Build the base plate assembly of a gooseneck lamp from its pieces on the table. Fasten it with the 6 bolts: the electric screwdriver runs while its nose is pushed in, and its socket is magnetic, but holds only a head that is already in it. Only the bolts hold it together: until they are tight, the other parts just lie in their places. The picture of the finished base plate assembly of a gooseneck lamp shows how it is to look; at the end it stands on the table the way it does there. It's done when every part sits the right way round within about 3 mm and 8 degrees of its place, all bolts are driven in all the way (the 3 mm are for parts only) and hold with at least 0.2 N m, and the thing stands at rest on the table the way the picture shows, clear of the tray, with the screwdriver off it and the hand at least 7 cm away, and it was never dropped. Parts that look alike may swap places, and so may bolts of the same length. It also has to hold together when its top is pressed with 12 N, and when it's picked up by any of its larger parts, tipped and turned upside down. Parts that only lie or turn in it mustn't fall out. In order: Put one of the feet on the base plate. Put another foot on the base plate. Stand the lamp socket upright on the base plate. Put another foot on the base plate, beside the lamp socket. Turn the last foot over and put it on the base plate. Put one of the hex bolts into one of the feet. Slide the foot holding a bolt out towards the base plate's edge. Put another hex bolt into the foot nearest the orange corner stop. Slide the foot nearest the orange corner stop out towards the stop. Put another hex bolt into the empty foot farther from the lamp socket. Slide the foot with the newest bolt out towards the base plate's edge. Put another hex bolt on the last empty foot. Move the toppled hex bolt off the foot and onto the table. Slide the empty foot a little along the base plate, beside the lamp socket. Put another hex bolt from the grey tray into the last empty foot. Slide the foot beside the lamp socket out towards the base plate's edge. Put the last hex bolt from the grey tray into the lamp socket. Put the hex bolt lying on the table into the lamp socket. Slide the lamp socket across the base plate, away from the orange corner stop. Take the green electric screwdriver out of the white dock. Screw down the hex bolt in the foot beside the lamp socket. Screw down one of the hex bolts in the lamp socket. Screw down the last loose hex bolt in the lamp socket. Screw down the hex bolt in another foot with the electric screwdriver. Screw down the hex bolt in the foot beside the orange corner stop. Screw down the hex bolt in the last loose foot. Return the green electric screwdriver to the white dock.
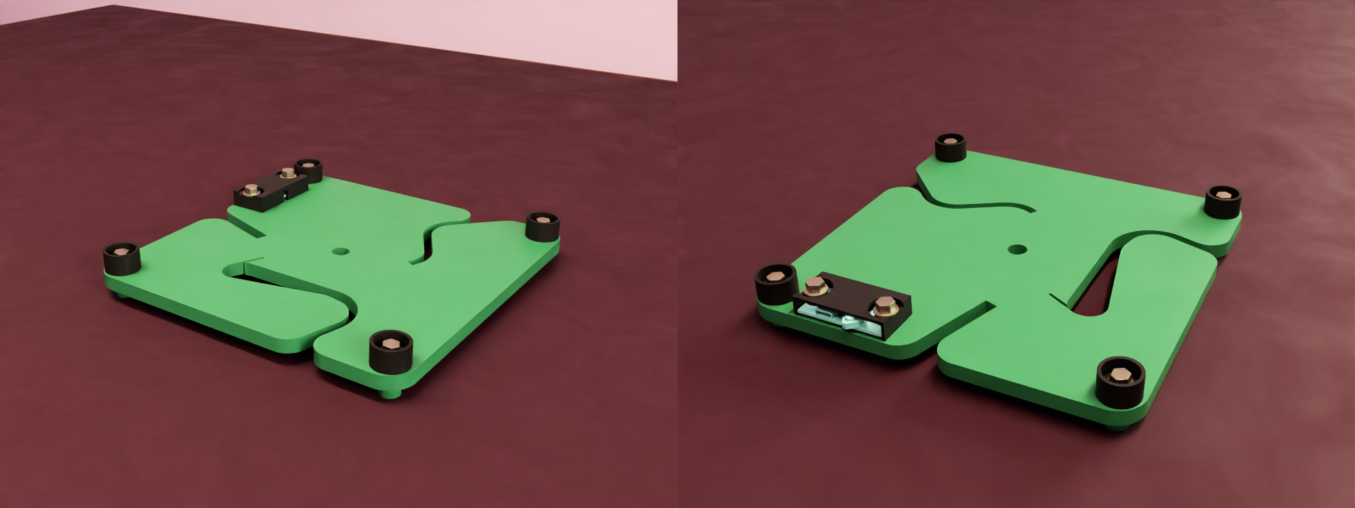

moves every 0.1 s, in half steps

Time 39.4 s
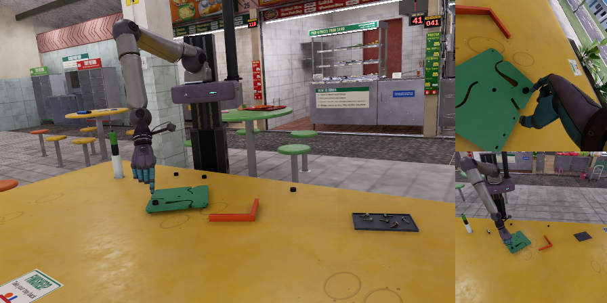C513 R427590537498599512514512402041t515509625i515586626m507544574r490540566l478539559e407459600

R489500534512548501500e535476485
R488500535512550501500
R487500537512550501500
R487500537513550499500
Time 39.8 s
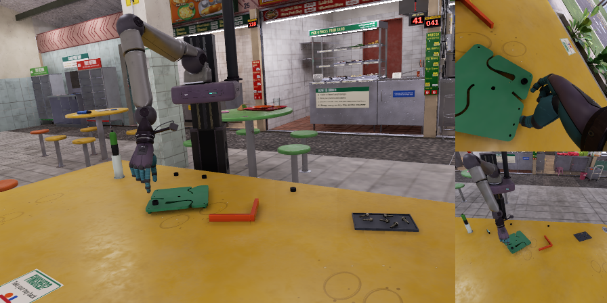C513 R426590542502598518487518403041t515509625i515586626m507544574r490540566l478539559e413455598

R488500540511548498500e533480486
R486500539511548498500
R486498539509548497500e522486493
R486498539509550497500
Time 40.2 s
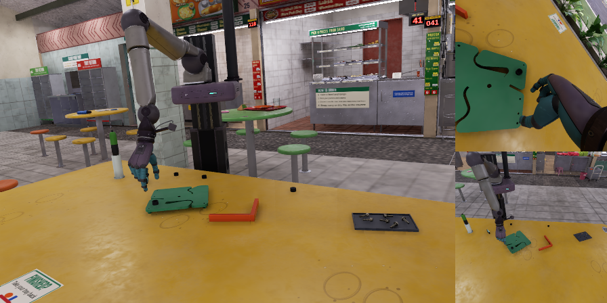C513 R424590549510597523461525411041t515509625i515586626m507544574r490540566l478539559e418452596

R488498540509550497500
R486498542507550497500
R488500540507550497500e498494503
R486498542505550496500
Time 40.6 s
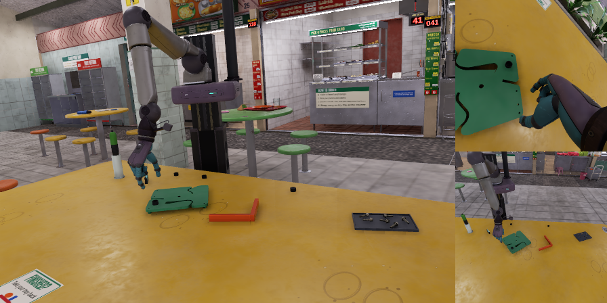C513 R422590555518596523439529426041t515509625i515586626m507544574r490540566l478539559e419450596

R488500540505550496500
R488498543504550498500
R486498542503550499500
R488498540501550498500
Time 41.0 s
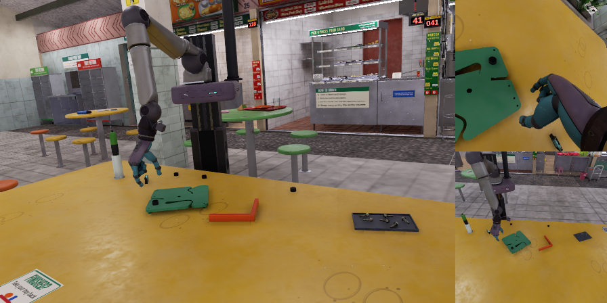C513 R420590561525595519421532447041t515509625i515586626m507544574r490540566l478539559e417449598

R486500542501550498500
R488500543500550500500
R490500544502550501500
R491500545501550503500
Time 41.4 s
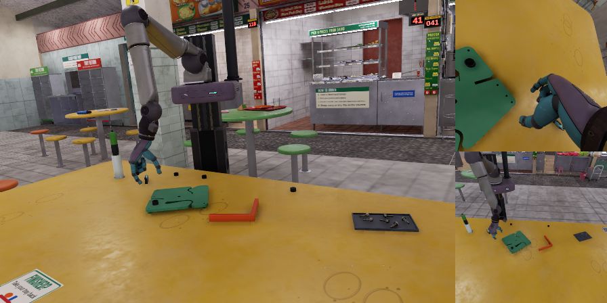C513 R418590567530595511410532471041t515509625i515586626m507544574r490540566l478539559e416448599

R490500544501550503500
R490500544501550503500
R488500543501550503500
R488500540501550506500
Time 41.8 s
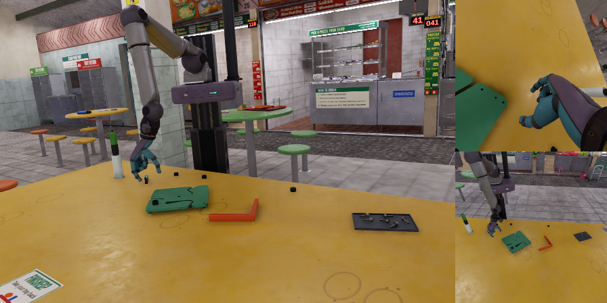C513 R416590573531595503405531497041t515509625i515586626m507544574r490540566l478539559e416448599

R488500540503550507500
R489498541502550508500
R489498541502550508500
R489496541503550509500
